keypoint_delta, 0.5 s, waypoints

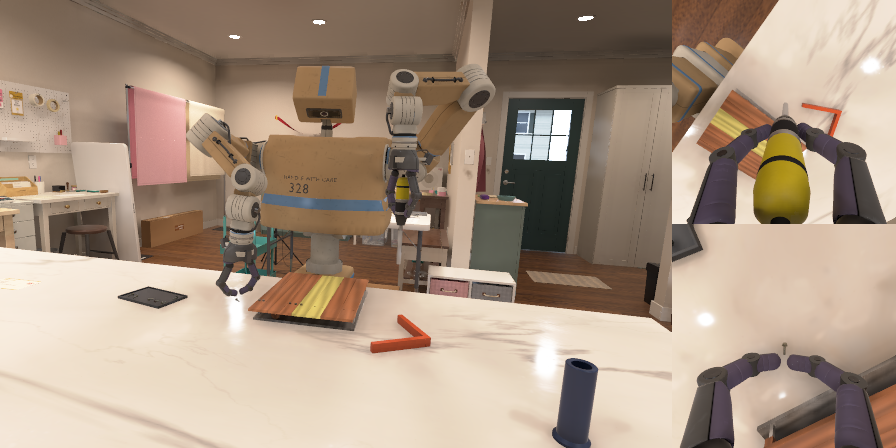R -243 360 1019, -7 99 8, 71 0 70, 6, tips 0 -12 130, 0 11 130. L 165 116 981, 3 100 4, 51 2 -86, 25, tips 0 21 145, 0 -20 146. Base. Camera 378, 1 16 99, 100 -4 0

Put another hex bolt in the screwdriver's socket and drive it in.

R500521500500500501500500501i500500500 L500499500492500513507500487t500477490i500533484
